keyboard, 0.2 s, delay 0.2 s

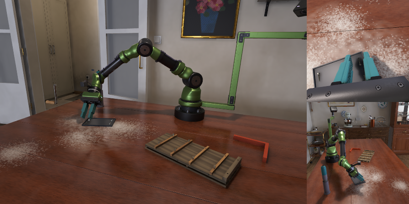R -320 329 866, -11 75 -65, -98 0 18, 28. Camera 371, 1 27 96, 100 -3 0

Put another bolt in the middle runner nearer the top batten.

-
